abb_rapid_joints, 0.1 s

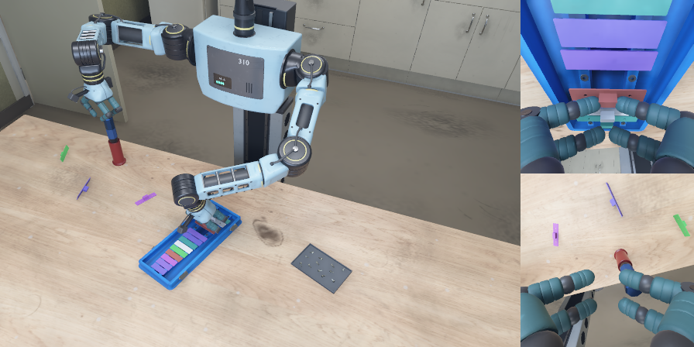R joints 82 87 -69 126 -83 100 -39, 362 -341 231, 0 1 -100, -20 -98 -1, 23, tips 19 -20 109, 19 19 109, -19 20 109, -19 -19 109. L joints 63 15 -79 69 -100 102 -48, 434 75 24, -39 7 -92, -19 -98 0, 13, tips 19 15 108, 19 -14 108, -19 -10 105, -19 10 105. Torso joints 662. Base. Camera 1151 544 987, -68 -29 -67, -42 91 3
T_ROB_R: MoveAbsJ [81.7,87.4,-69.1,126.4,-82.9,100.0,-39.1], vmax, fine, tool0;
T_ROB_R: g_MoveTo 23.3;
T_ROB_R: Set_thumb [18.6,-20.1,108.8];
T_ROB_R: Set_index [18.6,19.4,108.6];
T_ROB_R: Set_middle [-18.6,20.0,109.0];
T_ROB_R: Set_ring [-18.6,-19.5,108.7];
T_ROB_L: MoveAbsJ [62.8,15.3,-78.5,68.8,-100.2,101.6,-48.0], vmax, fine, tool0;
T_ROB_L: g_MoveTo 13.0;
T_ROB_L: Set_thumb [18.5,15.1,108.1];
T_ROB_L: Set_index [18.6,-14.1,107.7];
T_ROB_L: Set_middle [-18.6,-9.7,105.1];
T_ROB_L: Set_ring [-18.6,9.5,105.3];
Set_torso [662.0];
Set_base [0.0,0.0,0.0];

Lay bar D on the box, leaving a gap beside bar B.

T_ROB_R: g_MoveTo 23.5;
T_ROB_R: Set_thumb [18.6,-20.1,108.6];
T_ROB_R: Set_index [18.6,19.0,108.3];
T_ROB_R: Set_middle [-18.6,19.4,108.3];
T_ROB_R: Set_ring [-18.6,-19.1,108.6];
T_ROB_L: MoveAbsJ [62.7,15.2,-78.6,68.3,-100.3,101.5,-48.3], vmax, fine, tool0;
T_ROB_L: g_MoveTo 0.0;
T_ROB_L: Set_thumb [18.5,11.8,106.3];
T_ROB_L: Set_index [18.6,-9.0,104.9];
T_ROB_L: Set_middle [-18.6,-9.7,105.2];
T_ROB_L: Set_ring [-18.6,9.5,105.4];
Set_base [0.0,0.1,0.0];
